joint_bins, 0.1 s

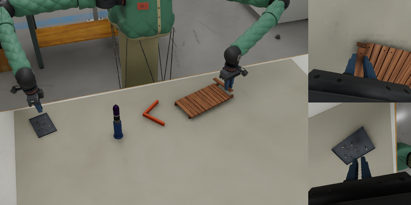R joints 87 94 -98 105 -86 77 107, 565 -697 96, 0 11 -99, -99 10 1, 10. L joints 82 62 -98 121 76 -78 -102, 640 299 58, 5 2 -100, 30 -96 -1, 20. Torso joints 623. Base. Camera 1988 -552 1357, -70 22 -68, 29 96 1

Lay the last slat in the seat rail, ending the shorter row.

124 127 126 128 120 124 125 21 128 128 128 128 128 128 128 37 128 128 128 128
